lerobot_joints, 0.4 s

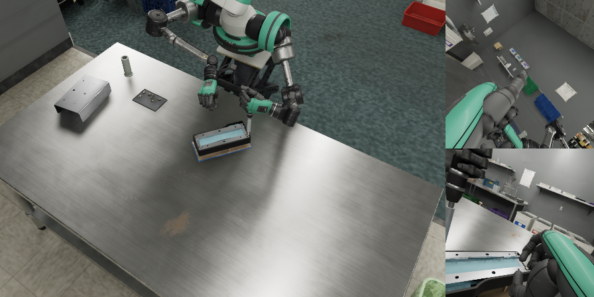R joints 117 15 -105 109 23 -61 113, 552 164 137, 39 41 -83, 85 18 49, 7, tips 17 31 107, 18 63 108, 6 44 74, -10 40 66, -22 39 59. L joints 49 35 14 83 128 -89 31, 518 287 308, -43 -89 14, -90 40 -16, 0, tips 66 -95 79, 22 -42 73, 5 -40 72, -11 -37 70, -29 -42 72. Torso joints 133. Base. Camera 1542 853 1349, -53 -35 -77, -54 84 -1
{"right_j1.pos": 117.3, "right_j2.pos": 14.5, "right_j3.pos": -105.1, "right_j4.pos": 108.9, "right_j5.pos": 23.1, "right_j6.pos": -61.1, "right_j7.pos": 113.4, "right_grip.pos": 8, "right_thumb_x.pos": 17.3, "right_thumb_y.pos": 31.1, "right_thumb_z.pos": 106.6, "right_index_x.pos": 17.8, "right_index_y.pos": 63.1, "right_index_z.pos": 108.0, "right_middle_x.pos": 6.5, "right_middle_y.pos": 43.7, "right_middle_z.pos": 74.0, "right_ring_x.pos": -9.7, "right_ring_y.pos": 40.2, "right_ring_z.pos": 65.9, "right_little_x.pos": -21.6, "right_little_y.pos": 39.4, "right_little_z.pos": 59.3, "left_j1.pos": 48.6, "left_j2.pos": 35.1, "left_j3.pos": 14.2, "left_j4.pos": 83.0, "left_j5.pos": 127.7, "left_j6.pos": -89.5, "left_j7.pos": 31.2, "left_grip.pos": 0, "left_thumb_x.pos": 66.3, "left_thumb_y.pos": -94.8, "left_thumb_z.pos": 79.4, "left_index_x.pos": 21.7, "left_index_y.pos": -41.7, "left_index_z.pos": 73.3, "left_middle_x.pos": 5.0, "left_middle_y.pos": -39.6, "left_middle_z.pos": 72.0, "left_ring_x.pos": -11.1, "left_ring_y.pos": -36.6, "left_ring_z.pos": 70.1, "left_little_x.pos": -28.5, "left_little_y.pos": -41.6, "left_little_z.pos": 72.1, "t1.pos": 133.0, "forward.pos": 0.0, "left.pos": 0.0, "turn_left.pos": 0.0}

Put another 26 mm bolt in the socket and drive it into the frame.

{"right_j1.pos": 117.3, "right_j2.pos": 14.5, "right_j3.pos": -105.1, "right_j4.pos": 109.0, "right_j5.pos": 23.1, "right_j6.pos": -61.1, "right_j7.pos": 113.4, "right_grip.pos": 8, "right_thumb_x.pos": 17.4, "right_thumb_y.pos": 31.7, "right_thumb_z.pos": 106.8, "right_index_x.pos": 17.4, "right_index_y.pos": 62.9, "right_index_z.pos": 107.6, "right_middle_x.pos": 6.1, "right_middle_y.pos": 43.9, "right_middle_z.pos": 73.7, "right_ring_x.pos": -9.7, "right_ring_y.pos": 40.3, "right_ring_z.pos": 65.7, "right_little_x.pos": -21.5, "right_little_y.pos": 39.4, "right_little_z.pos": 58.7, "left_j1.pos": 48.9, "left_j2.pos": 34.1, "left_j3.pos": 14.3, "left_j4.pos": 79.9, "left_j5.pos": 128.7, "left_j6.pos": -89.3, "left_j7.pos": 31.7, "left_grip.pos": 0, "left_thumb_x.pos": 63.5, "left_thumb_y.pos": -96.2, "left_thumb_z.pos": 79.2, "left_index_x.pos": 22.1, "left_index_y.pos": -42.1, "left_index_z.pos": 70.8, "left_middle_x.pos": 5.1, "left_middle_y.pos": -41.6, "left_middle_z.pos": 68.0, "left_ring_x.pos": -11.1, "left_ring_y.pos": -37.9, "left_ring_z.pos": 65.5, "left_little_x.pos": -28.6, "left_little_y.pos": -42.1, "left_little_z.pos": 71.2, "t1.pos": 133.1, "forward.pos": 0.0, "left.pos": 0.2, "turn_left.pos": 0.0}
